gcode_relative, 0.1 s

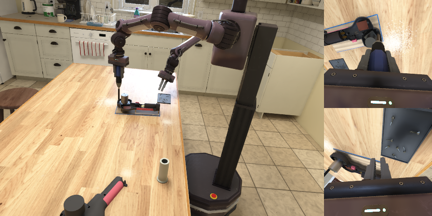R 452 -39 80, 15 54 -83, -83 -39 -40, 10. L 634 220 224, 1 -5 -100, 100 8 1, 32. Base. Camera -20 1324 725, 27 -83 -48, -93 -36 9

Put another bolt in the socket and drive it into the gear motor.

T1 G91 G1 X-2.7 Y-5.4 Z-0.6 A-2.5 B4.7 C-8.1 S10.3
T2 G91 G1 X0.0 Y0.0 Z0.0 A0.0 B0.0 C0.0 S0.0
